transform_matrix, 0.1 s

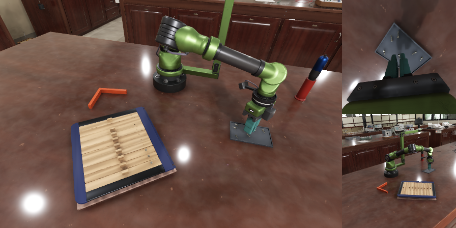R 254 382 38, 0 0 -100, -80 60 0, 11. Camera 785 231 508, -72 -20 -66, -29 96 2
matrix: -0.599 -0.801 0.002 0.254 -0.801 0.599 -0.003 0.382 0.001 -0.004 -1.000 0.038; gripper: 0.011

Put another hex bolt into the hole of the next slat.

matrix: -0.599 -0.801 0.001 0.248 -0.801 0.599 -0.004 0.374 0.002 -0.004 -1.000 0.025
